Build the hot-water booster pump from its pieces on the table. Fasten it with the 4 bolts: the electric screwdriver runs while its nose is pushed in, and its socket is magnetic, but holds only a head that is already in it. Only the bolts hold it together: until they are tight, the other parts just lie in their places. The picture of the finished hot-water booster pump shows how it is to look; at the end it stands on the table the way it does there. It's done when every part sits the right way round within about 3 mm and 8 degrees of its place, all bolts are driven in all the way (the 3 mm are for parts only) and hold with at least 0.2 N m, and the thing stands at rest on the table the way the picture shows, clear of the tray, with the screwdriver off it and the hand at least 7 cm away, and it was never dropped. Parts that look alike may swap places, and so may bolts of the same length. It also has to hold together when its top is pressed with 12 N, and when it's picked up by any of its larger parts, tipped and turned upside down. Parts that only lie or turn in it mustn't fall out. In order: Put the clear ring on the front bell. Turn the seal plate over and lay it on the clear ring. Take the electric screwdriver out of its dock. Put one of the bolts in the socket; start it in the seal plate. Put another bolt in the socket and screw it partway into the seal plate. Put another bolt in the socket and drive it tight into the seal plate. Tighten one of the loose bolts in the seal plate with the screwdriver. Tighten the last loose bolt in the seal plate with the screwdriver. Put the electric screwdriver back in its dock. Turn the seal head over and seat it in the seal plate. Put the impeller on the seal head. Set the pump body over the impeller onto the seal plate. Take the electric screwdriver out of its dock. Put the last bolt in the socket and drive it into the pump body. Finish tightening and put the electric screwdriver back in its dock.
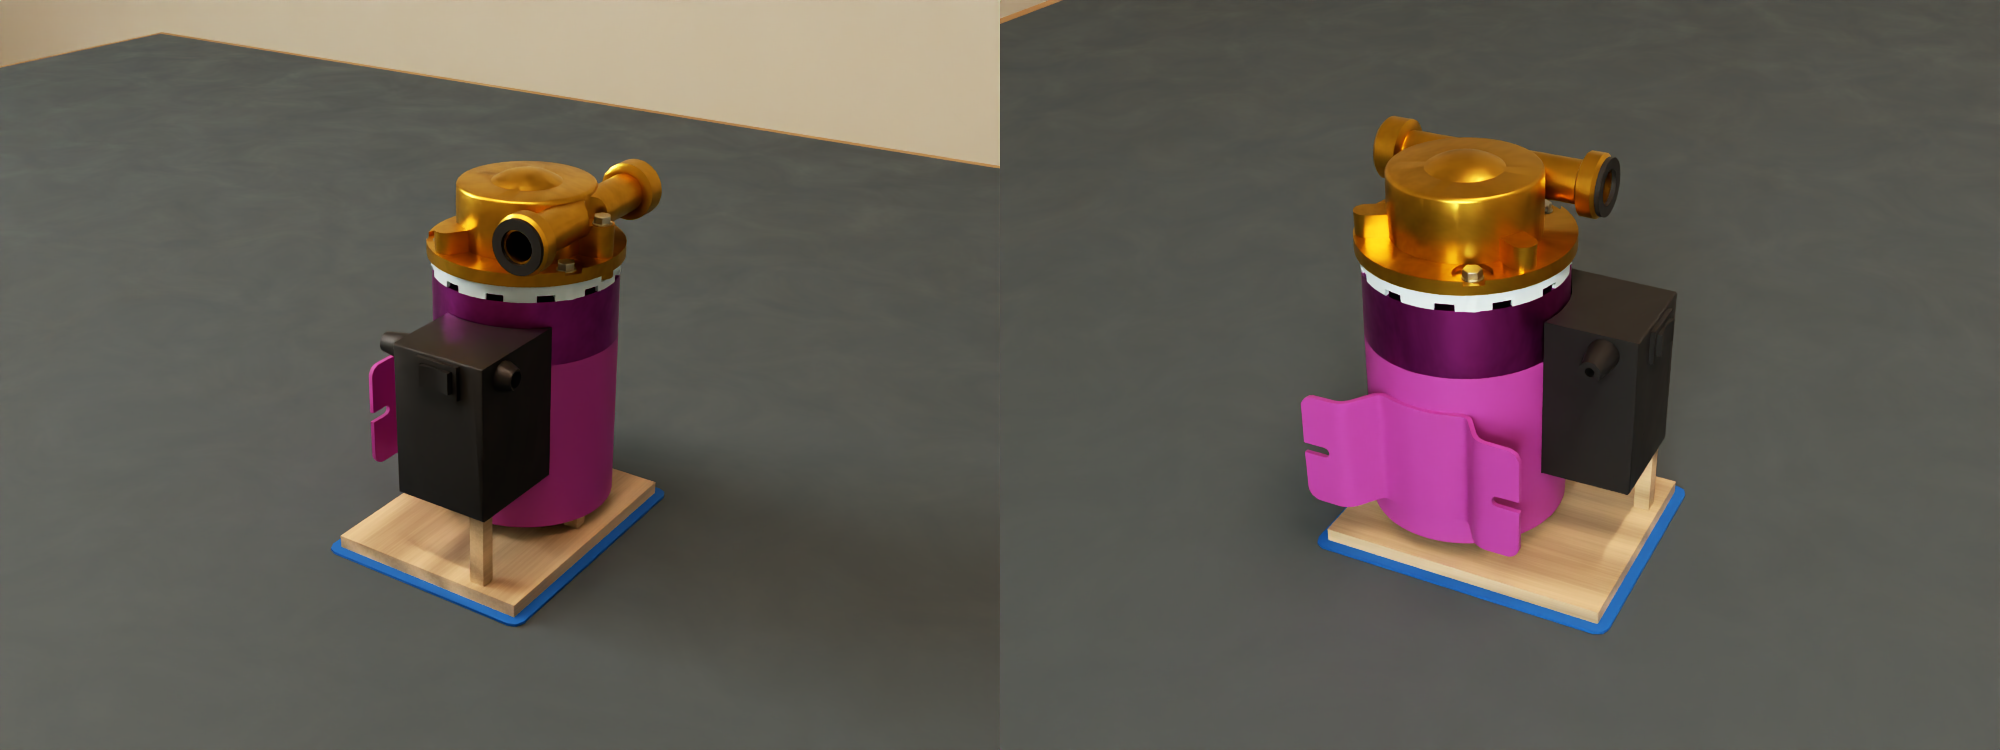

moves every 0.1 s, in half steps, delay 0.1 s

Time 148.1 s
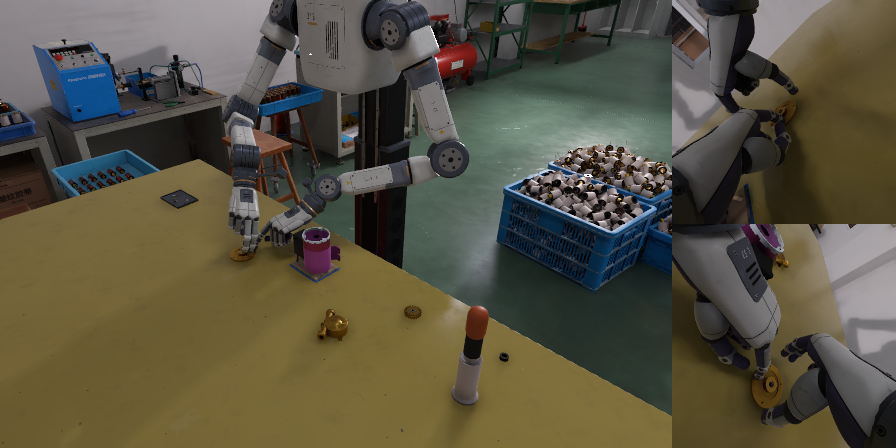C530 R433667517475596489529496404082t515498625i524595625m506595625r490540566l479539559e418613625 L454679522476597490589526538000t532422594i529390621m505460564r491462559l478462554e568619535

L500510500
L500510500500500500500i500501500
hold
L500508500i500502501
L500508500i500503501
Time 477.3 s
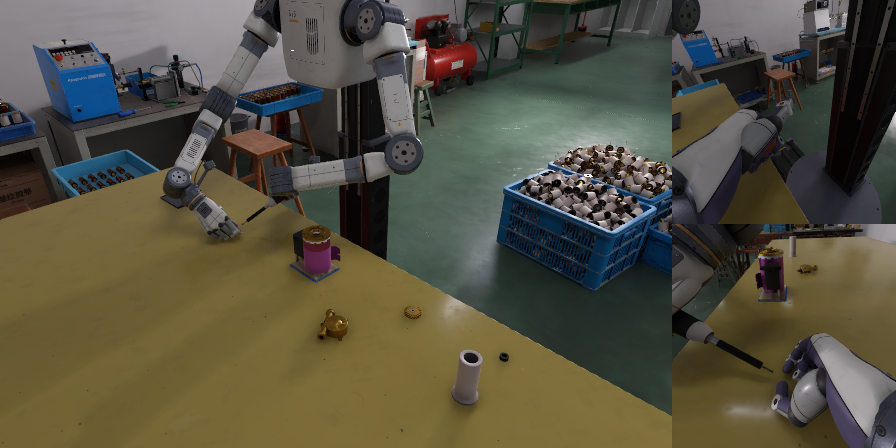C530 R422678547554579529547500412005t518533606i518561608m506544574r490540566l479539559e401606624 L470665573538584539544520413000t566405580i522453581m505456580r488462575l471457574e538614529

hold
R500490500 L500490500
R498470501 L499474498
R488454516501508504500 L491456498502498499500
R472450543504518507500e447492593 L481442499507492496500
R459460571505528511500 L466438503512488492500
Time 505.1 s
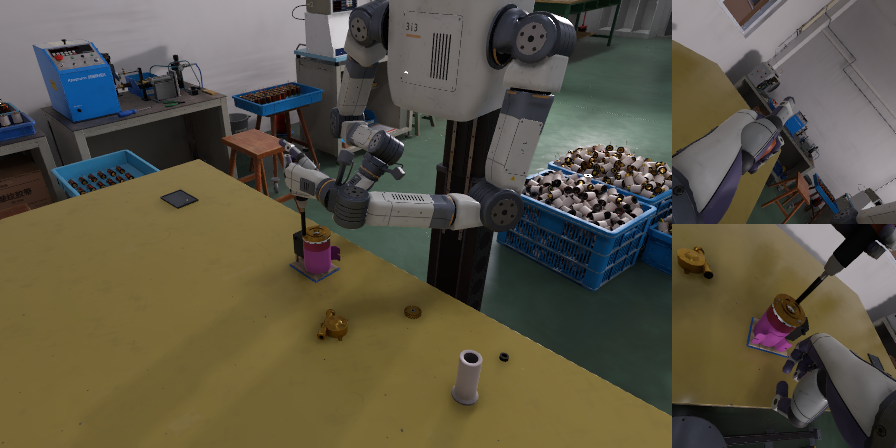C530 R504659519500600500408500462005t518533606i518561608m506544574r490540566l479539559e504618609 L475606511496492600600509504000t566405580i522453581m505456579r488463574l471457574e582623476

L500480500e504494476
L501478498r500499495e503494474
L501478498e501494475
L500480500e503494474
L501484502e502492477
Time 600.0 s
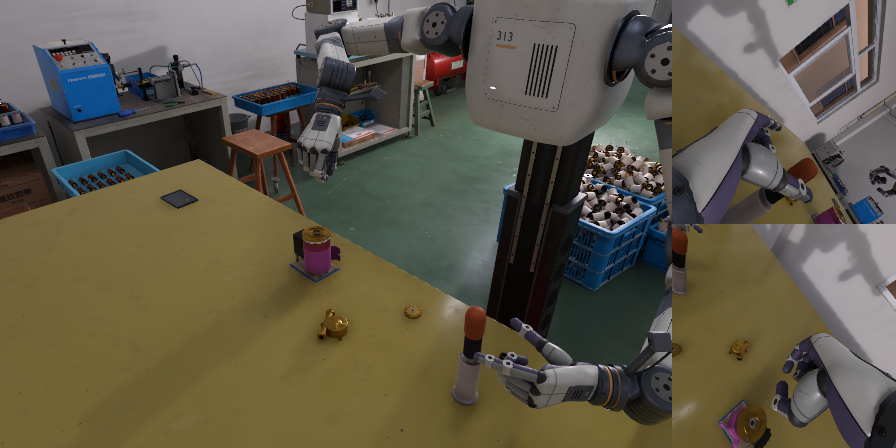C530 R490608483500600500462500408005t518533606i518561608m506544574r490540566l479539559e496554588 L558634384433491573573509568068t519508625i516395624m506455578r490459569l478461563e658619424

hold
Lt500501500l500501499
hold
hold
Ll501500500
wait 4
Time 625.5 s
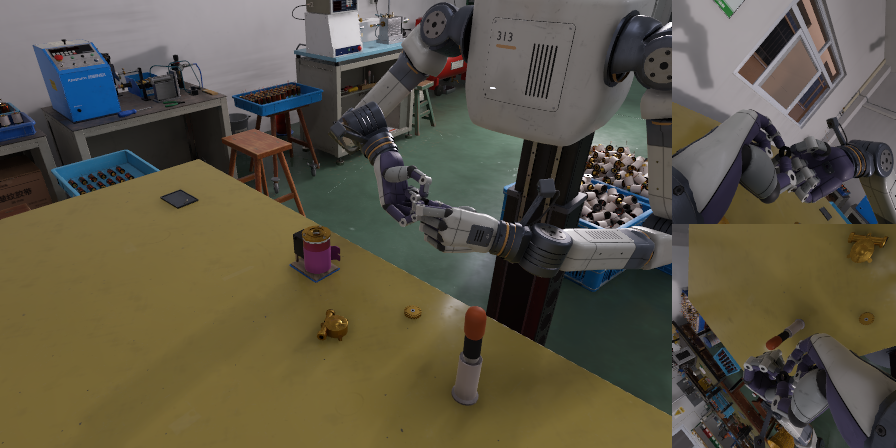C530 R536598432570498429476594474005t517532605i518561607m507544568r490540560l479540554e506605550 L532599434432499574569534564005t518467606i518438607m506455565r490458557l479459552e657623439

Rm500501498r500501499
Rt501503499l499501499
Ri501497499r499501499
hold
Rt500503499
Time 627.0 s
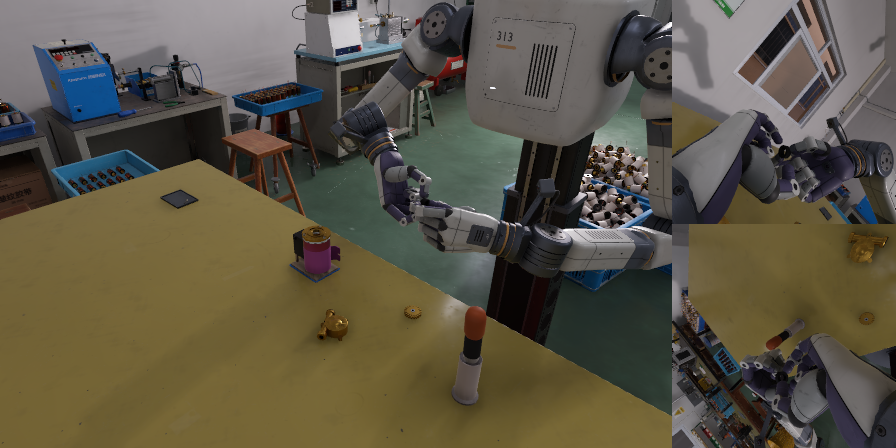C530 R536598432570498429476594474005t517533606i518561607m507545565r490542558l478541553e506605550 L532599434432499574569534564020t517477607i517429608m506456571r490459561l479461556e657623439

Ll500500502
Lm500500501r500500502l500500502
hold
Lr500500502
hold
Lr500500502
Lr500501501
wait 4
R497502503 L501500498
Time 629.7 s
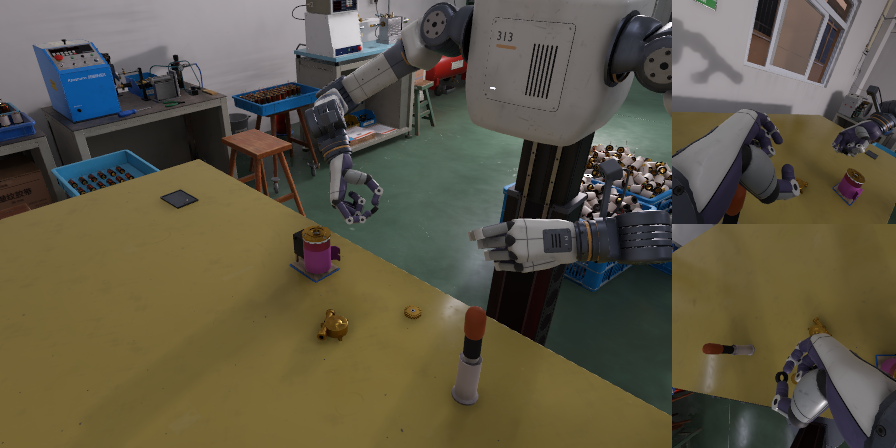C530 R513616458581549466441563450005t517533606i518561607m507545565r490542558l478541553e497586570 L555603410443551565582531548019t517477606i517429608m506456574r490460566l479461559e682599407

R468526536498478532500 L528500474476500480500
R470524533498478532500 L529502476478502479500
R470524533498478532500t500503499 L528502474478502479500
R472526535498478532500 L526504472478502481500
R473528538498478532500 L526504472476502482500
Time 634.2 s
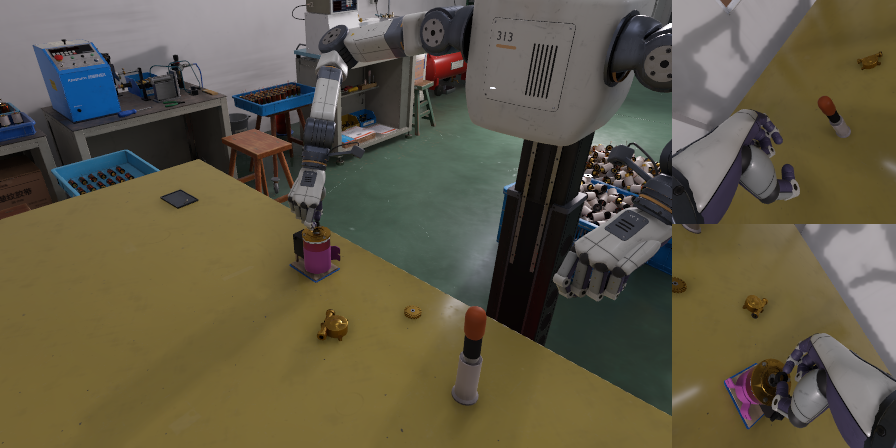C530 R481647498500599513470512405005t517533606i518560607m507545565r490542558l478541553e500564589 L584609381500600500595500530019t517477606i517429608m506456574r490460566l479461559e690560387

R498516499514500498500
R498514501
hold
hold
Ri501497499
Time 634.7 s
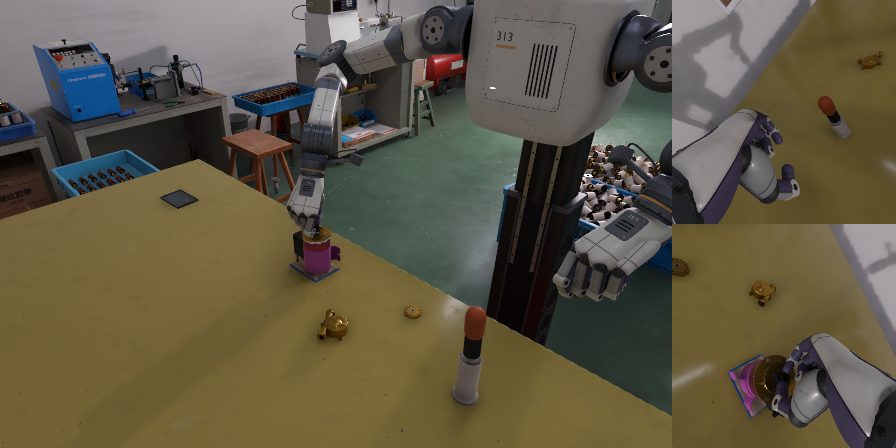C530 R481650498501598522470521407005t517533606i518560607m507545565r490542558l478541553e500569587 L584609381500600500595500530019t517477606i517429608m506456574r490460566l479461559e690560387

hold
hold
Ri500497499
hold
hold
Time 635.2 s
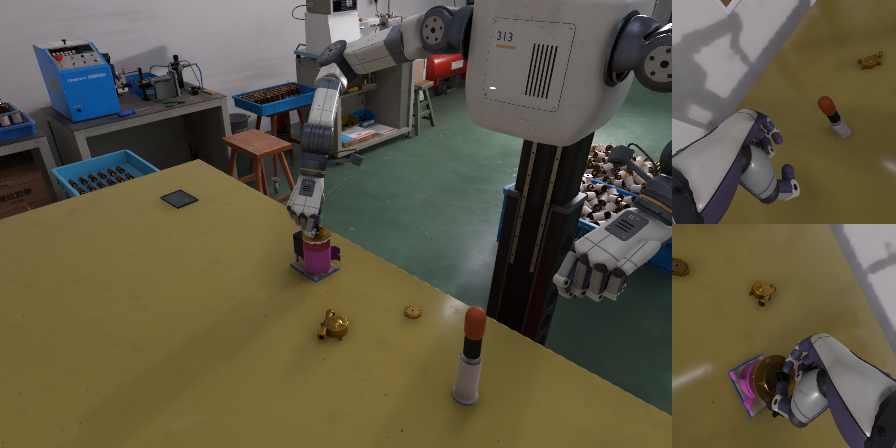C530 R481650498501598522470521407005t517533606i518560607m507545565r490542558l478541553e500569587 L584609381500600500595500530019t517477606i517429608m506456574r490460566l479461559e690560387

hold
hold
R501500502t501504498
hold
hold
hold
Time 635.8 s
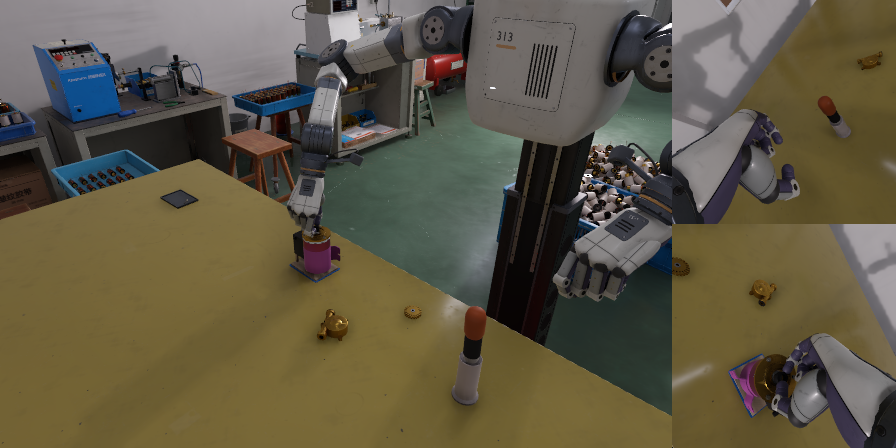C530 R481650499501598522470521407005t518533606i518560608m507545565r490542558l478541553e500568587 L584609381500600500595500530019t517477606i517429608m506456574r490460566l479461559e690560387

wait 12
Rt500503498
hold
hold
hold
hold
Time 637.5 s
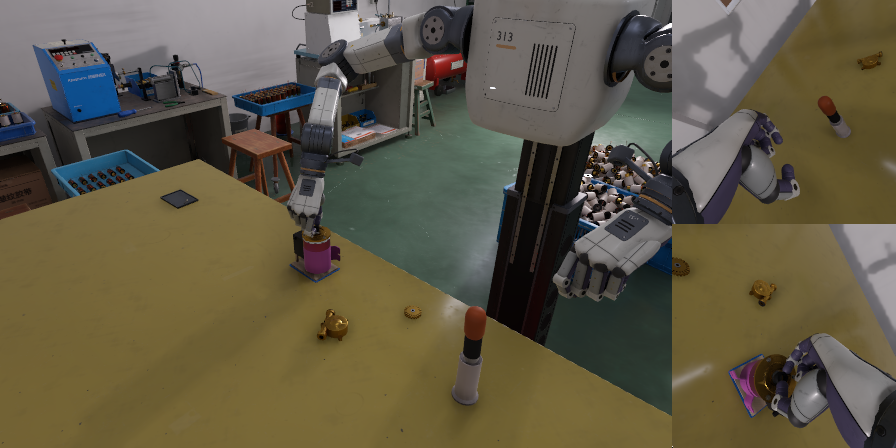C530 R481650498501598522470521407005t518533606i518560608m507545565r490542558l478541553e500568587 L584609381500600500595500530019t517477606i517429608m506456574r490460566l479461559e690560387

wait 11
R500502500
R499504498
R499506498
R498504501
hold
hold
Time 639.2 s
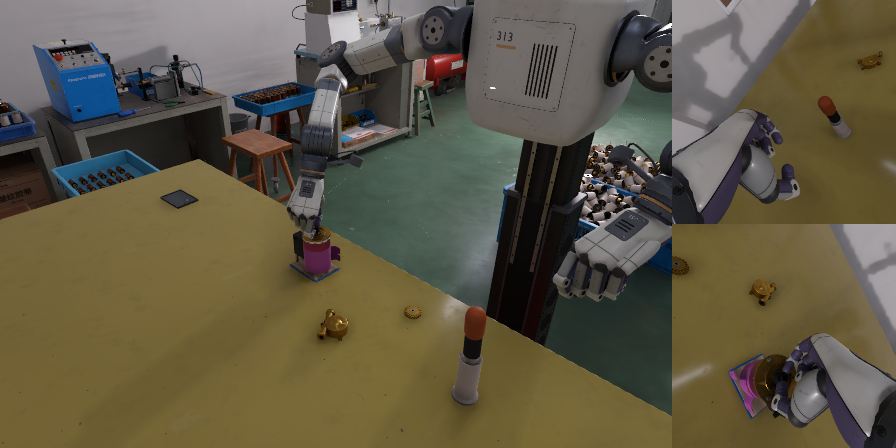C530 R481651498501598522470521407005t518533606i518560608m507545565r490542558l478541553e500569587 L584609381500600500595500530019t517477606i517429608m506456574r490460566l479461559e690560387

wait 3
Rt500502499i501498499
Rt500501500i500499500
Rt500499500i500501500
Rt500496500i499504500
Rt500494500i499506500
Rt500494501i499506500m500499504r500499504l501499503
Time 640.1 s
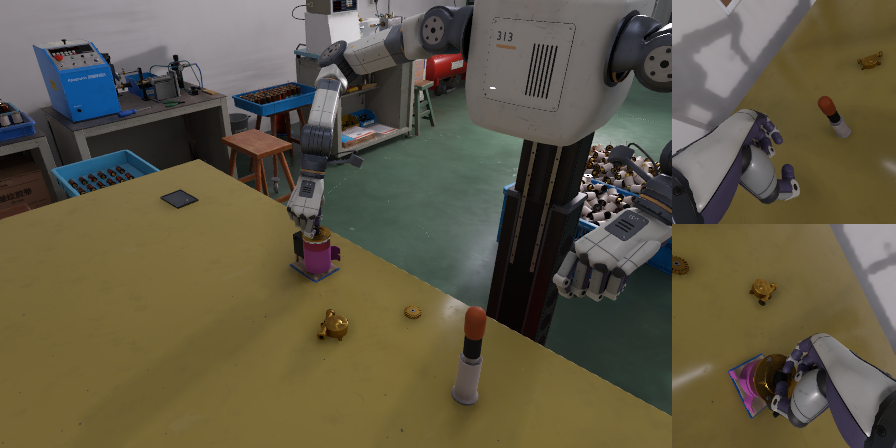C530 R481651498501598522470521407007t518532606i518561608m507545565r490542559l478541553e500569587 L584609381500600500595500530019t517477606i517429608m506456574r491460566l479461559e690560387

Rt499497500i499505500m500500506r500499505l501499504
Rm500499507r500499505l501499504
Ri500502501r500500502
Ri500502501m500500503r500500502l500500502 Ll500500501
Rr500500502
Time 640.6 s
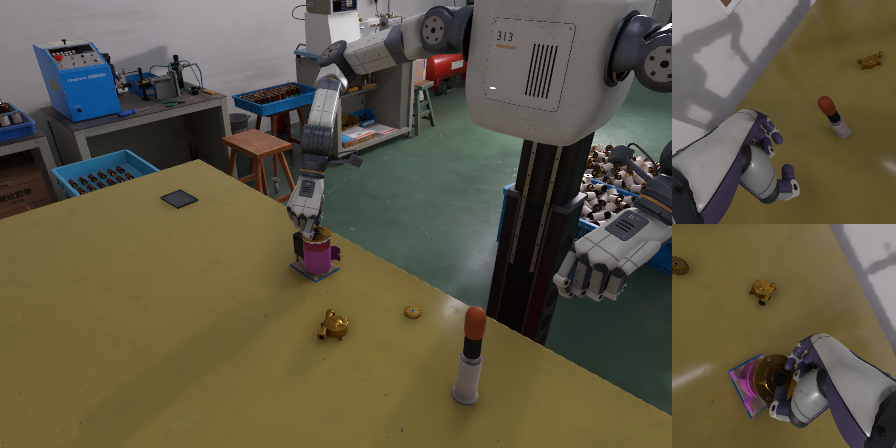C530 R481650498501598521470521407014t517526606i517567607m507544573r490541564l478540558e500569587 L584609381500600500595500530019t517477606i517429608m506456574r491460566l479461559e690560387

hold
Ri499502501l501499501
hold
R500500500
R500494500
R500486500
R500476500
R501468502i500499499
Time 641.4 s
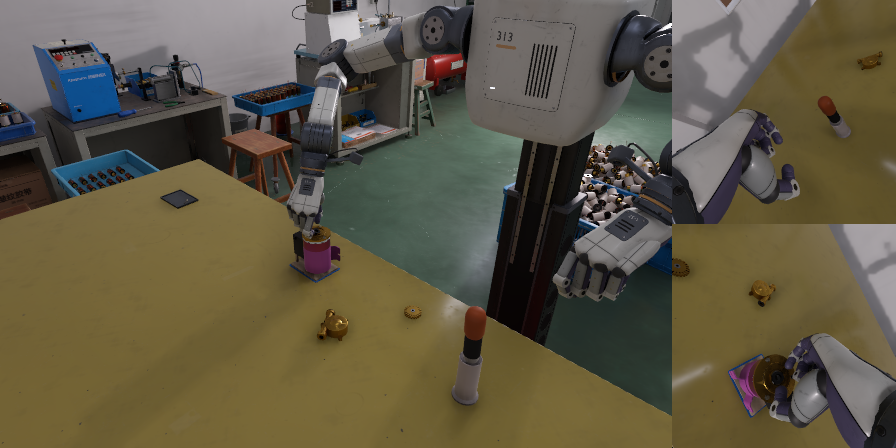C530 R481648499501598522470521407015t517526606i517569608m507544574r490541566l479539559e499567587 L584609381500600500595500530019t517477606i517429608m506456574r491460566l479461560e690560387

R500460500
R498456501
R499460498i500499500
R498466501
R500476500
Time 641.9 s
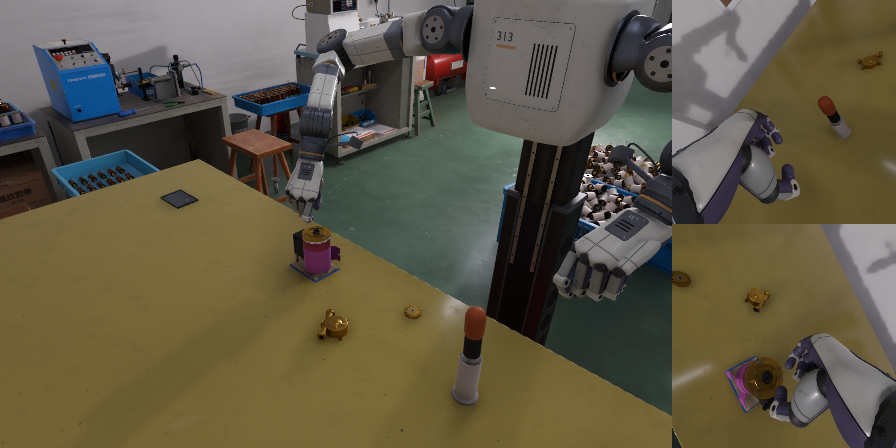C530 R481638498501598522470521407015t517526606i517568608m507544574r490541566l479539559e498561589 L584609381500600500595500530019t517477606i517429608m506456574r491460566l479461560e690560387

R498486501
hold
hold
R500500500
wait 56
Ri500499501
Rt501504497i499498508
Rt502512488i499488515
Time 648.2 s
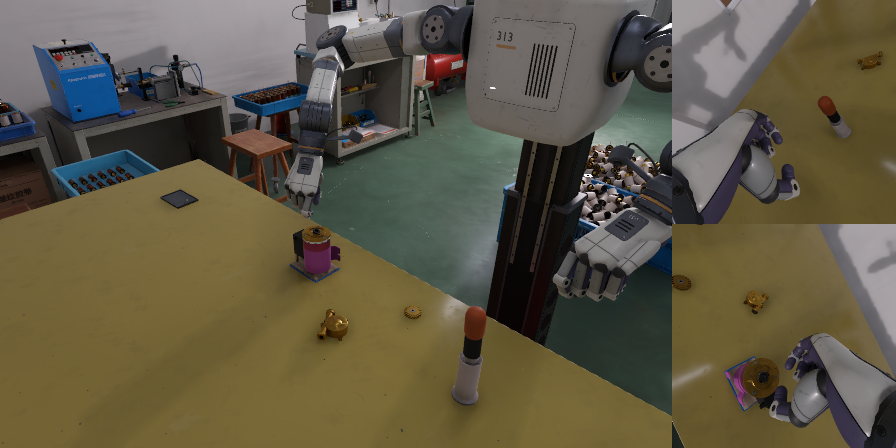C530 R480636499501598522470521407015t517526606i517568608m507544574r490541566l479539559e498559589 L584609381500600500595500530019t517477606i517429608m506456574r491460566l479461560e690560387

Rt503516481i500483515l499500500
Rt503514479i501482508
Rt502506487
Rt501502493i501494499
Rt500500496
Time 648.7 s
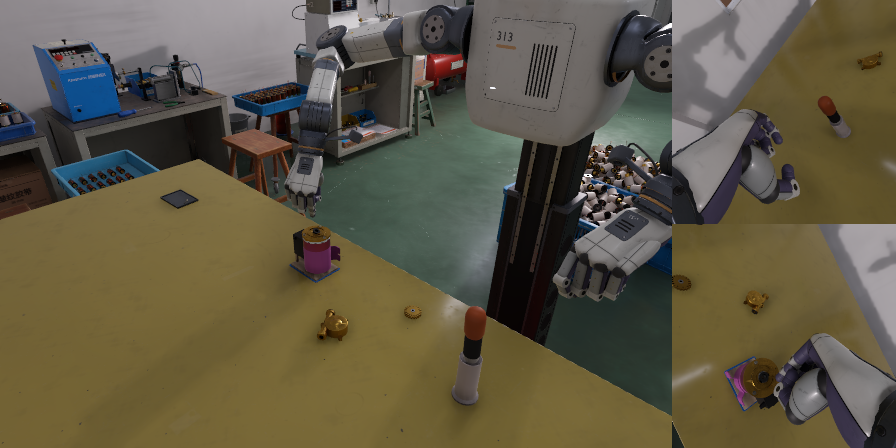C530 R480636499501598522470521407000t521544583i517548625m507544574r490541566l478539559e498559589 L584609381500600500595500530019t517477606i517429608m506456574r491460566l479461560e690560387

hold
Rt500501498
R500510500490500501500
R499524498478502502500
R501534502472502504500
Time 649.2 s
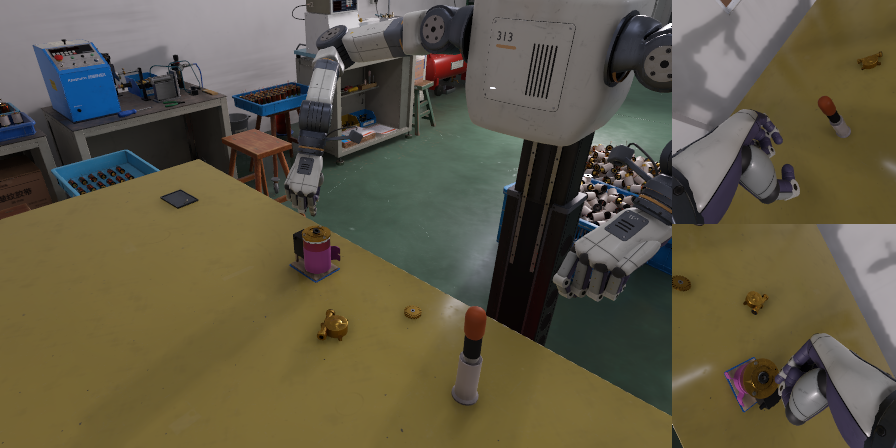C530 R480638498501599517470517406000t521544580i517548625m507544574r490541566l478539559e499557590 L584609381500600500595500530019t517477606i517429608m506456574r491460566l479461560e690560387

R499536502472500504500
R499532502480500501500
R499522502
R500512500
hold
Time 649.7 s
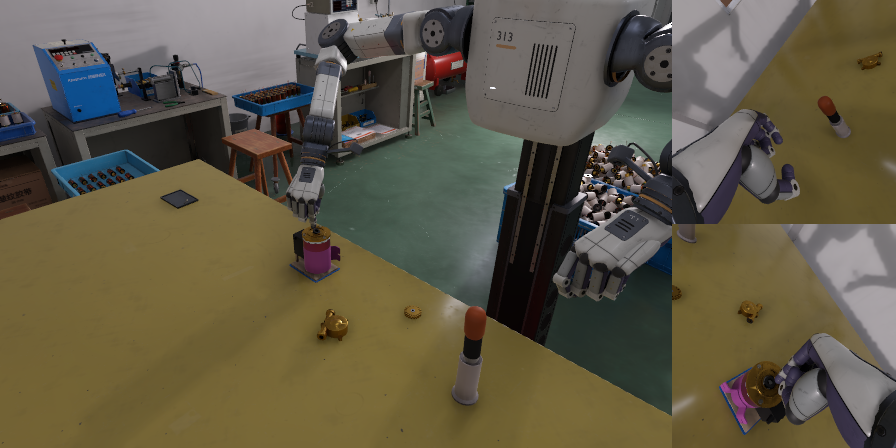C530 R480645498499600501469501405000t521544580i517548625m507544574r490541566l478539559e500557592 L584609381500600500595500530019t517477606i517429608m506456574r491460566l479461560e690560387

hold
hold
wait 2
R500504500
R500508500
R500510500
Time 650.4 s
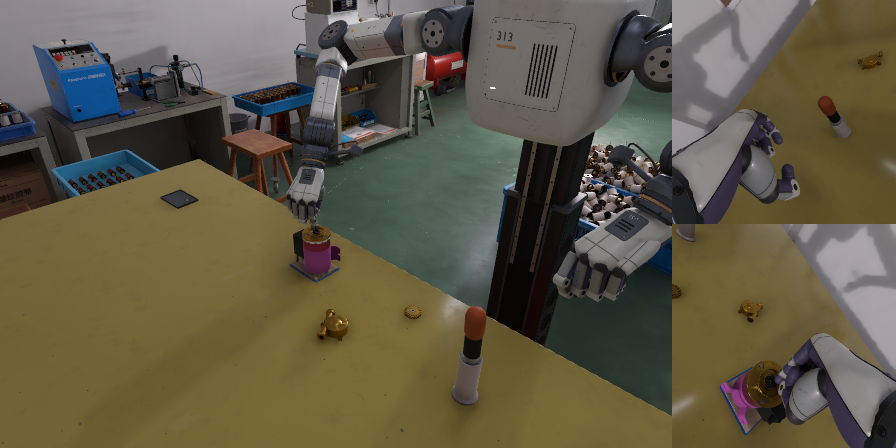C530 R480646498499600501469501405000t521544580i517548625m507544574r490541566l478539559e500557592 L584609381500600500595500530019t517477606i517429608m506456574r491460566l479461560e690560387

R500508500
R501510502
hold
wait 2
R502504499
R502506501
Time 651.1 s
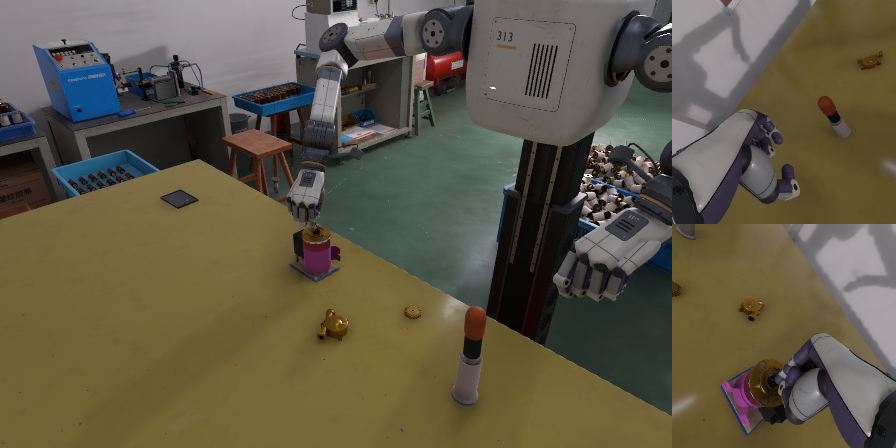C530 R480647498499600501469501405000t521544580i517548625m507544574r490541566l478539559e500559591 L584609381500600500595500530019t517477606i517429608m506456574r491460566l479461560e690560387

R504506501
hold
R502508501
R502508501
hold
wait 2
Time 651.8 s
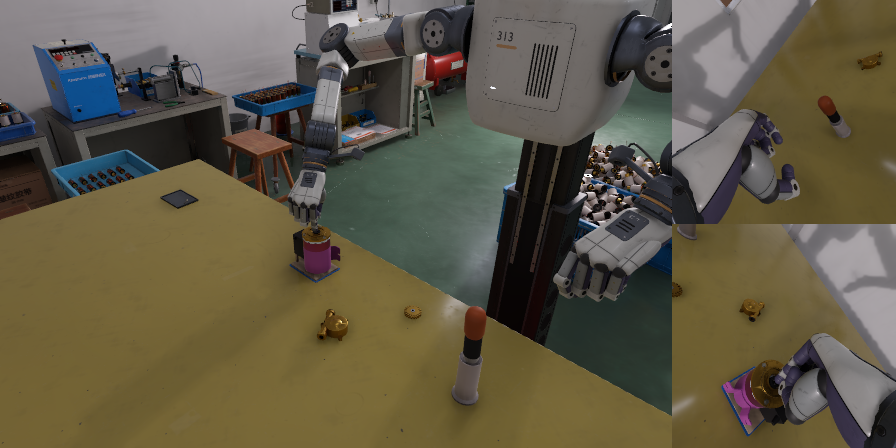C530 R481647498499600500469500405000t521544580i517548625m507544574r490541566l478539559e500559592 L584609381500600500595500530019t517477606i517429608m506456574r491460566l479461560e690560387

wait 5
R501506504
R501502504
R499498502
R498488501
R500474500
R500462500
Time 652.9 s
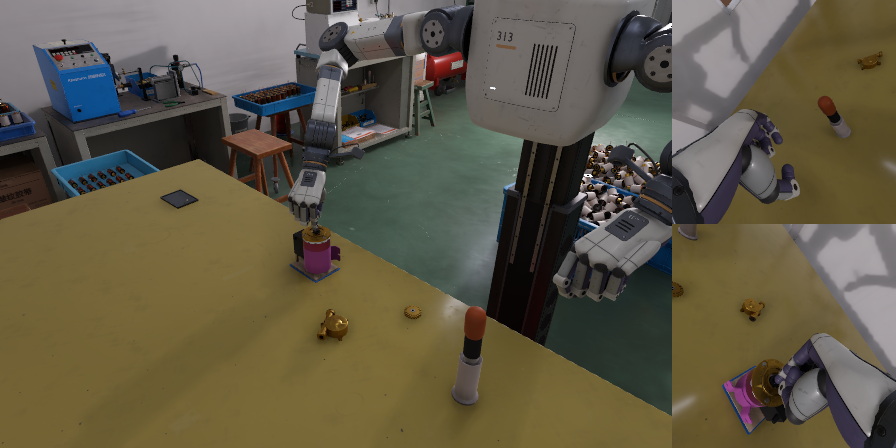C530 R481646498500600501469501405000t521544580i517548625m507544574r490541566l478539559e500556592 L584609381500600500595500530019t517477606i517429608m506456574r491460566l479461560e690560387

R500456500
R498460501
R498468501
R498480501
hold
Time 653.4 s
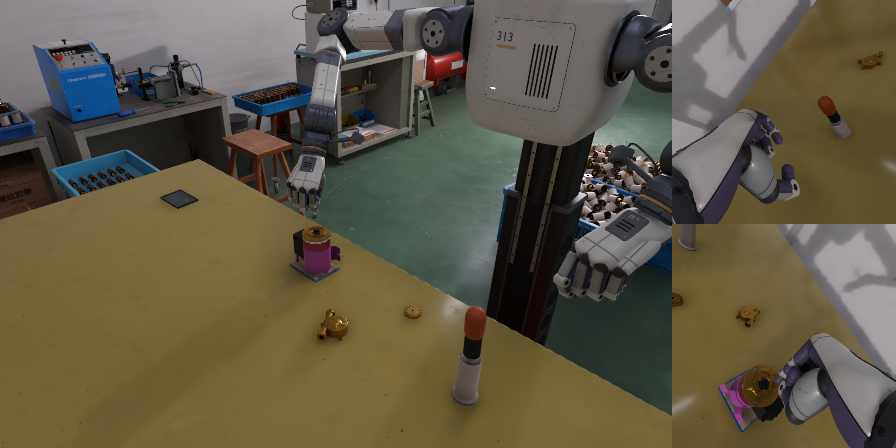C530 R481637498499600501469501405000t521544580i517548625m507544574r490541566l478539559e499548592 L584609381500600500595500530019t517477606i517429608m506456574r491460566l479461560e690560387

hold
hold
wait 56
Rt500500504i499505501
Rt499496521i498521504
Rt497477540i498539503
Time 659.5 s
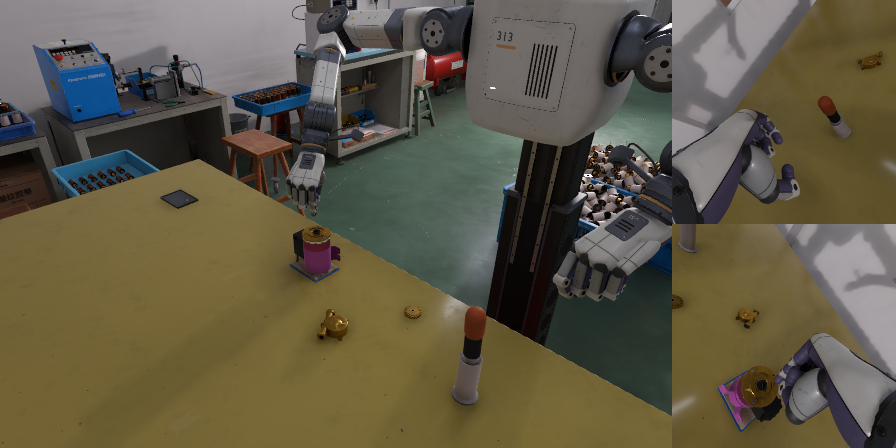C530 R481636498499600501469501405000t521544581i517549625m507544574r490541566l478539559e499548592 L584609381500600500595500530019t517477606i517429608m506456574r491460566l479461560e690560387

Rt496454539i499547499
Rt496451523l501500500
Rt497465505i500522495
Rt499483498
hold
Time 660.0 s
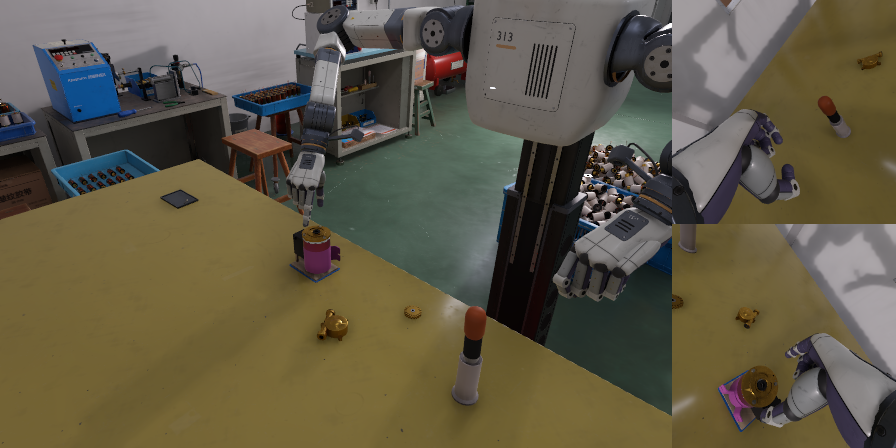C530 R481636498499600501469501405065t515493624i515603625m507544574r490541566l479539559e499548592 L584609381500600500595500530019t517477606i517429608m506456574r491460566l479461560e690560387

hold
Rt500498500
hold
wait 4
R504502493
R513504478
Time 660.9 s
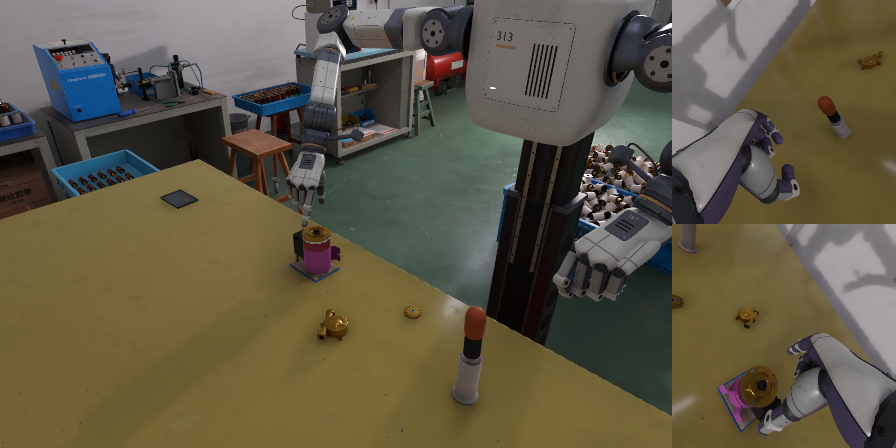C530 R481636498499600501469501405072t515488623i515606623m507544574r490541566l479539559e499548592 L584609381500600500595500530019t517477606i517429608m506456574r491460566l479461560e690560387

R526508458
R536512436
R545514421498498501500t500510501i500484501
R550518410t500511501i500482498
R551526407t500513500i500484495
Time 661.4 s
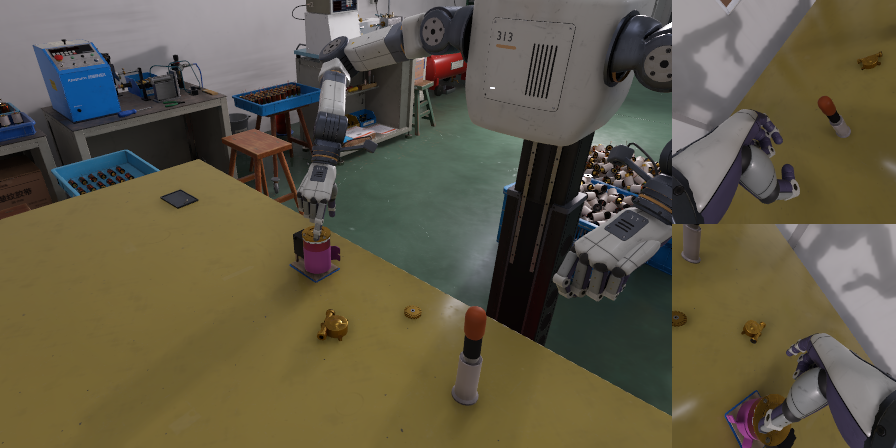C530 R490639482499600500470500405058t515496624i515592624m507544574r490541566l479539559e501573586 L584609381500600500595500530019t517477606i517429608m506456574r491460566l479461560e690560387

R552532409t500511496i501486483
R549538416t500512490
R547546421t500513483i500497492
R545554423t501511491i500499500
R544562426t500511500i502490496m500500498r500500498l500500499
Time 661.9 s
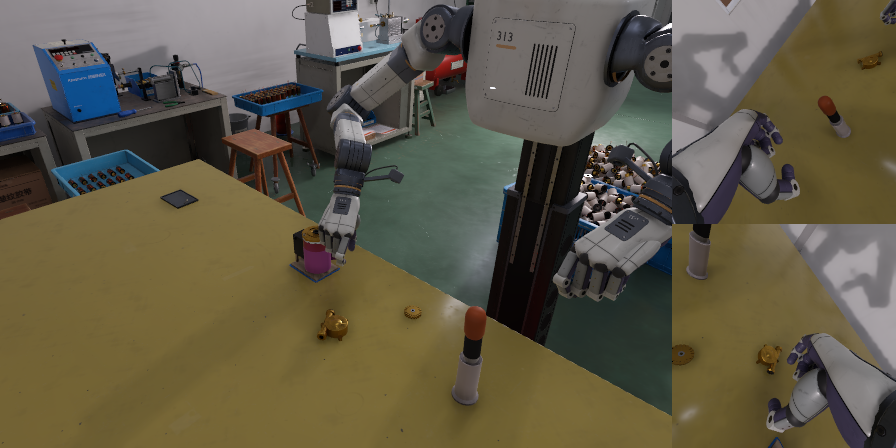C530 R502650460500600500470500405032t516515610i516580610m507544574r490541566l479539559e507599566 L584609381500600500595500530019t517477606i517429608m506456574r491460566l479461560e690560387

R539560429t501517502i503481492m500500497r500500497l501500497
R534554437t501521498i503480490m500500497
R529544446t500494493i499509502m500499502r500500502l500500501
R523534456m500500502r500500502l500500502
R519528464i497516505r500500502
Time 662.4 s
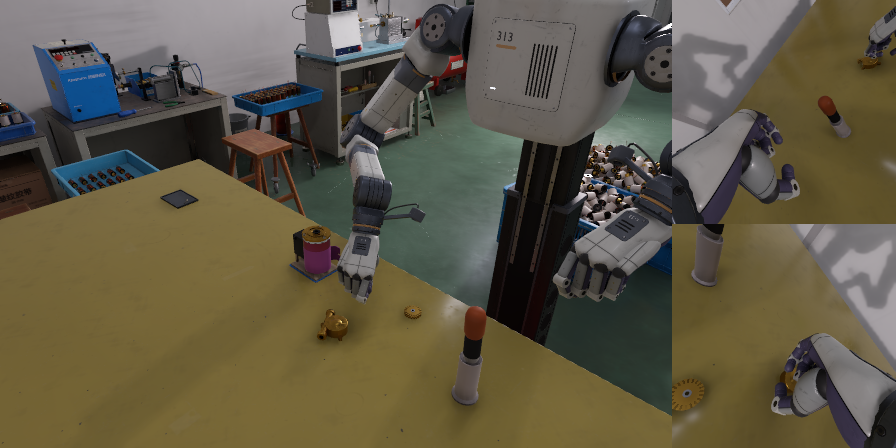C530 R510663445499600500470500405021t517522608i517572606m507543573r490540565l479539559e514611550 L584609381500600500595500530019t517477606i517429608m506456574r491460566l479461560e690560387

R516522475m500500501r500500501l500500501
R512516482
R506508492
R501502498
hold
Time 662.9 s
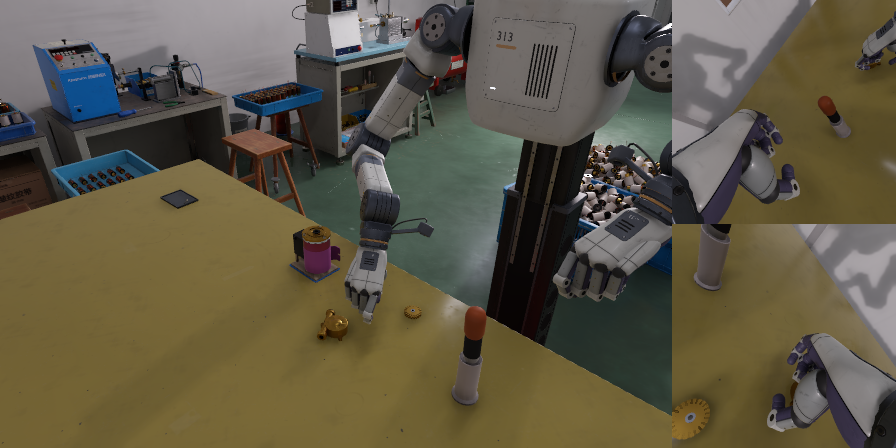C530 R513666440499600500470500405029t516516607i516578607m507543574r490540566l478539560e517614546 L584609381500600500595500530019t517477606i517429608m506456574r491460566l479461560e690560387

hold
hold
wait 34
R508500506
R523502514
R542502526e511502526
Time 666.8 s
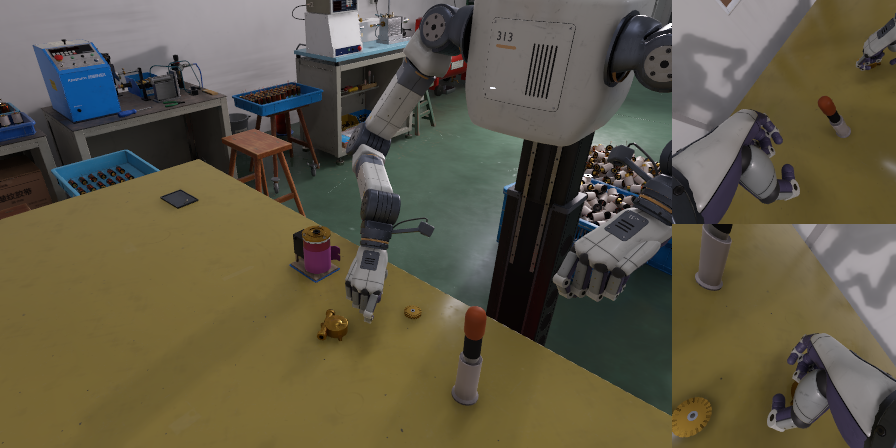C530 R515667442499600500469500405029t516516607i516578607m507543574r490540566l478539560e518614548 L584609381500600500595500530019t517477606i517429608m506456574r491460566l479461560e690560387

R558500536500498500500
R564498538
R564500538
R555500533
R547502528
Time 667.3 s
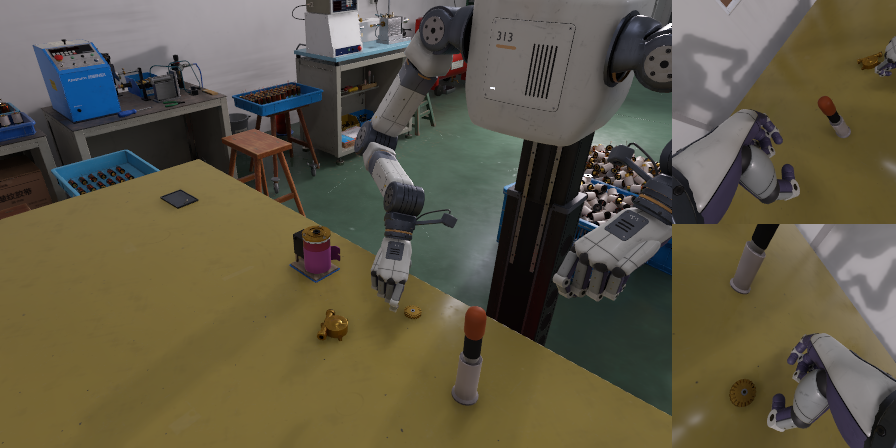C530 R528667450499600500470500405029t516516607i516578607m507543574r490540566l478539560e523615555 L584609381500600500595500530019t517477606i517429608m506456574r491460566l479461560e690560387

R537502521
R530502517
R520502511
hold
R502500499
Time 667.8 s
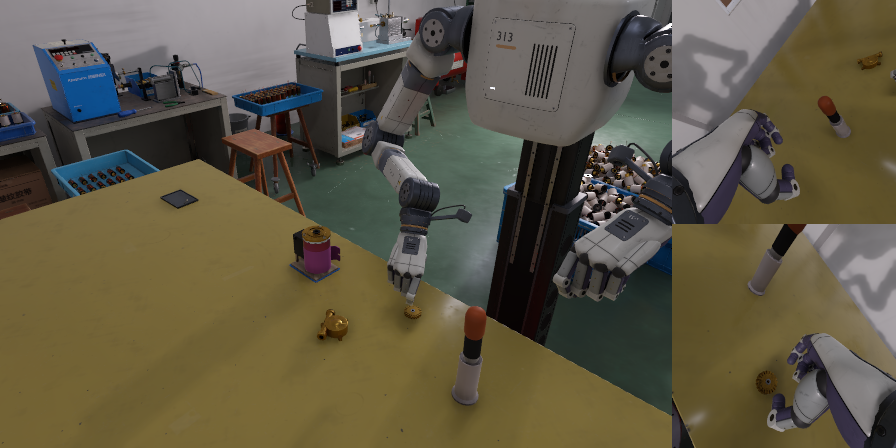C530 R536667455499600500470500405029t516516607i516578607m507543574r490540566l478539560e528616560 L584609381500600500595500530019t517477606i517429608m506456574r491460566l479461560e690560387

L500500500
hold
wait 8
R500506500
R499522498
R499540496
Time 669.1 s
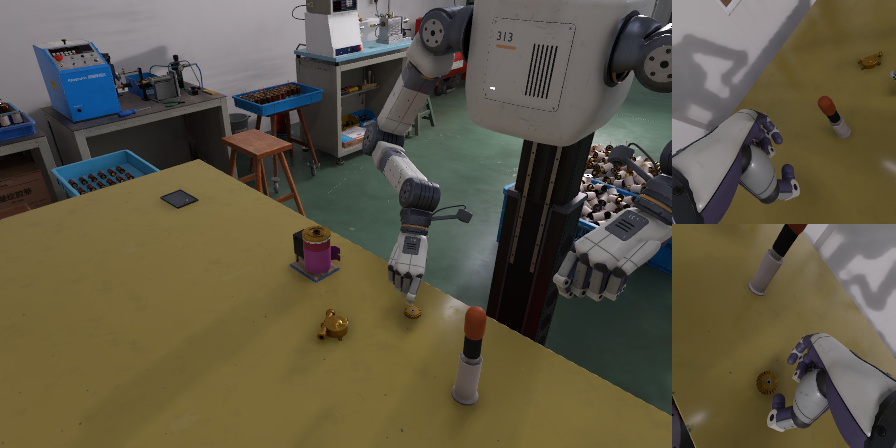C530 R536668454499600500470500405029t516516607i516578607m507543574r490540566l478539560e528616559 L584609381500600500595500530019t517477606i517429608m506456574r491460566l479461560e690560387

R499550496
R499548498498498499500
R501538498
R500528500500500500500
R500514500
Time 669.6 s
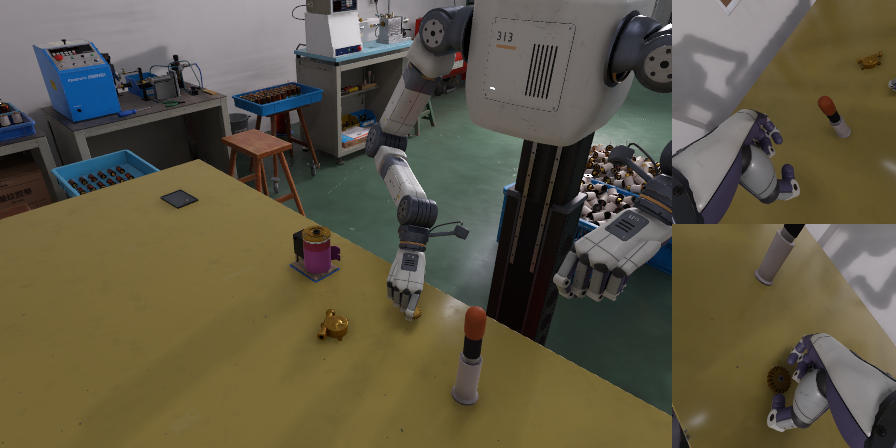C530 R536679453500600499471499404029t516516607i516578607m507543574r490540566l478539560e531617558 L584609381500600500595500530019t517477606i517429608m506456574r491460566l479461560e690560387

hold
hold
R500500500
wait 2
R500502500
R500504500
R500504500t500501500i500499501
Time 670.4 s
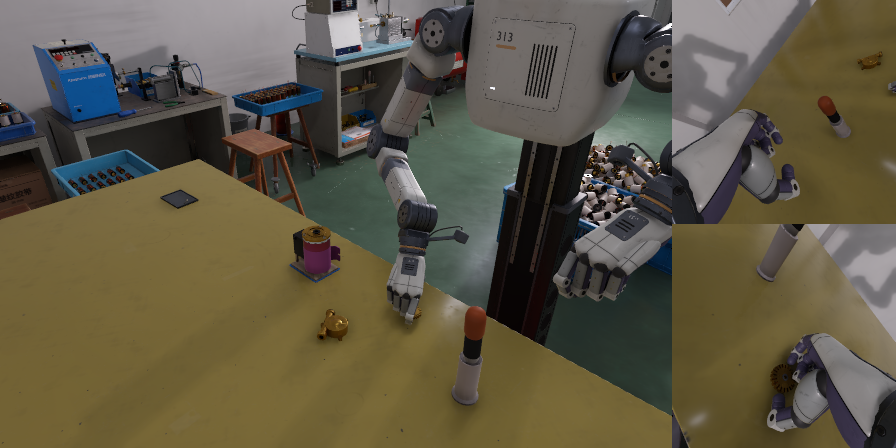C530 R536680454500600500471500404029t516516607i516578607m507543574r490540566l478539560e531617558 L584609381500600500595500530019t517477606i517429608m506456574r491460566l479461560e690560387

R500504500t500505500i500495501
hold
Rt501505500i501495500
Ri501495500
R501502502t500499500i500499500
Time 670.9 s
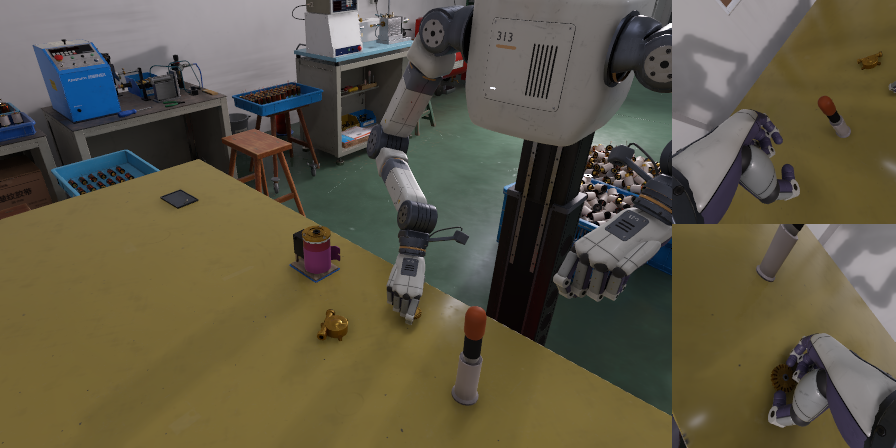C530 R536680453500600499471499404023t516521607i517573608m507543574r490540566l478539560e531618558 L584609381500600500595500530019t517477606i517429608m506456574r491460566l479461560e690560387

Rt500501499i500497499m500500499r500500499l501501499
Rt500504498i501495498m500500497r500500497l501500497
R500504500t500506499i501494498
Rt500506499i501493498m500500497r500500497l501500497
Rt501507499m500500497r500500497l501500497
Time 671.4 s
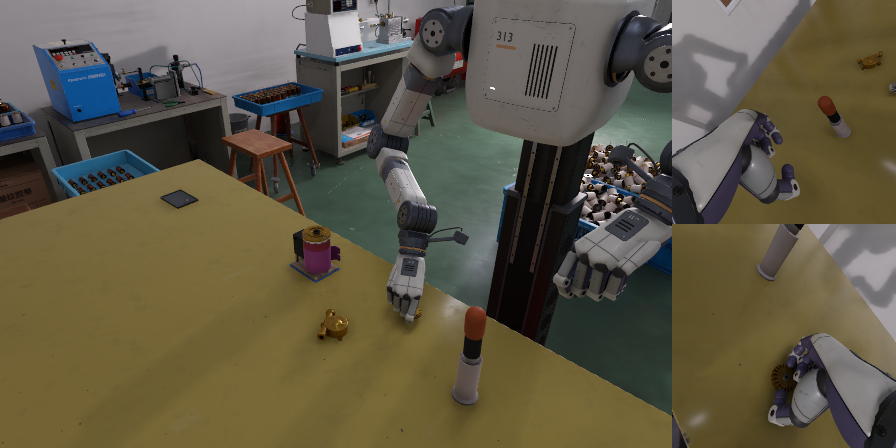C530 R536680453500600500471500404021t516522606i517571607m507543571r490540563l479539557e531618558 L584609381500600500595500530019t517477606i517429608m506456574r491460566l479461560e690560387

Ri501493499m500500497
Rm500500497r500500497l500500498
R500504500m500500497r500501497l500500498
Rm500500497
Rm500500497r500501497l500501498
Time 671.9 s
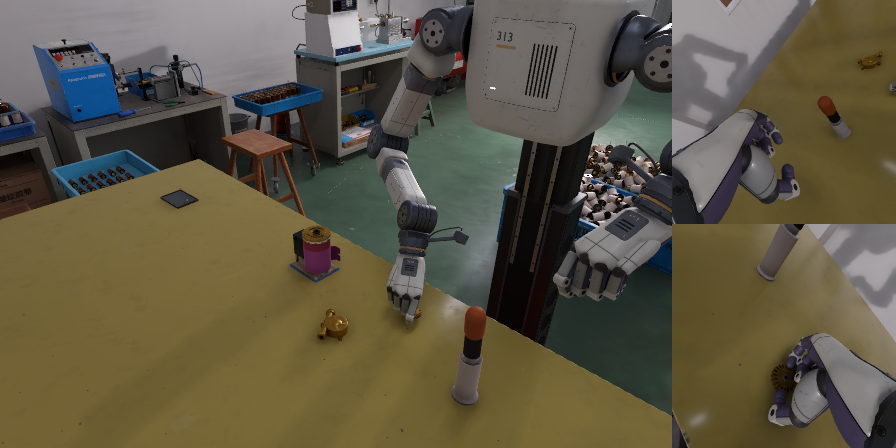C530 R536680453500600500471500404020t516522606i517571607m507544566r490541559l479539553e531618558 L584609381500600500595500530019t517477606i517429608m506456574r491460566l479461560e690560387

R500504500m500500497e548514508
R500500500m500501498r500501498
R500496500l500501499
R500490500m500501499r500501499
R500482500r499501499
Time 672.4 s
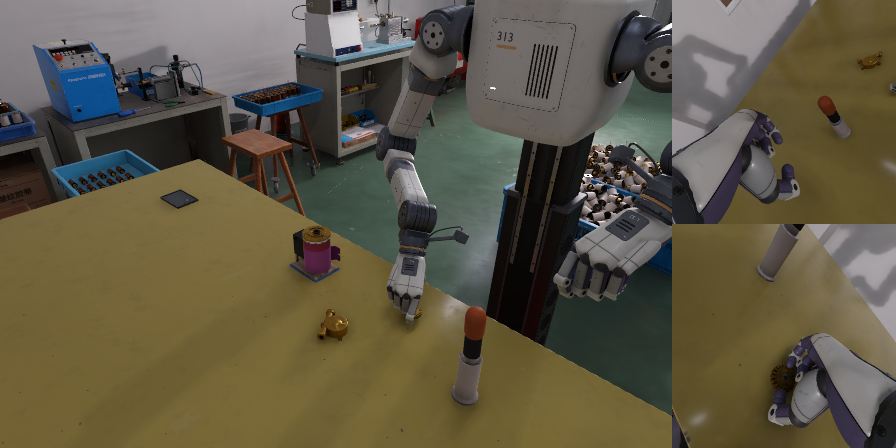C530 R536679453500600500471500404021t517522607i517570608m507544563r490542556l478541551e537619559 L584609381500600500595500530019t517477606i517429608m506456574r491460566l479461560e690560387

R499478498l500501500
R499474498
R499476498r500501500
R499478498
R499486498
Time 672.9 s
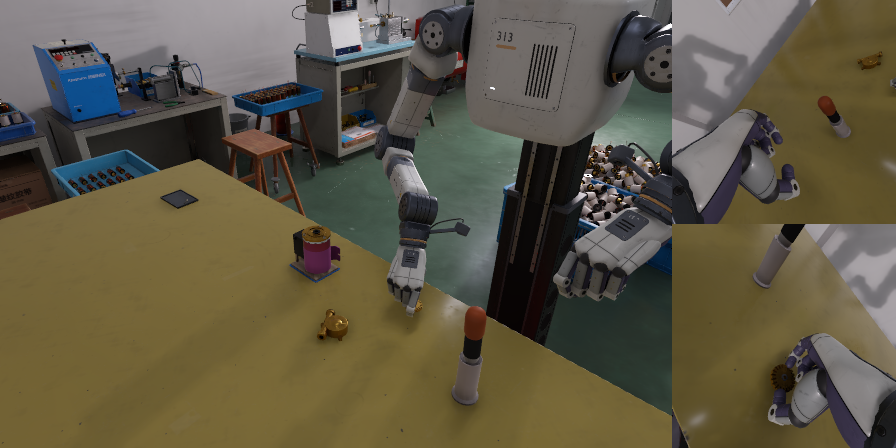C530 R536674453500600500471500404021t517522607i517570608m507545563r490543556l478542551e536619559 L584609381500600500595500530019t517477606i517429608m506456574r491460566l479461560e690560387

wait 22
Rt500506498
hold
hold
hold
hold
hold
hold
hold
hold
R499494502500498500500 L499500502
R493480506500490500500 L494502508500502500500
R485462512500482500500 L488502516500504500500
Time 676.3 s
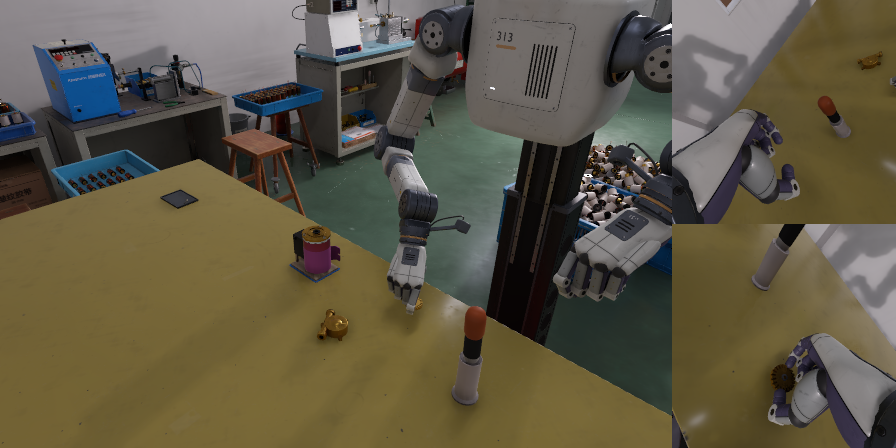C530 R536672453500600500472500404021t517522607i517570608m507545563r490543556l478542551e534618560 L584609381500600500595500530019t517477606i517429608m506456574r491460566l479461560e690561387

R474444520500474500500i501493497 L483504521500506500500
R471432524500468500500 L480502524500506500500
R466422526502464499500 L476502527500508500500
R464416529501462498500 L471502531500510500500
R466420528501462498500 L469504531500510500500
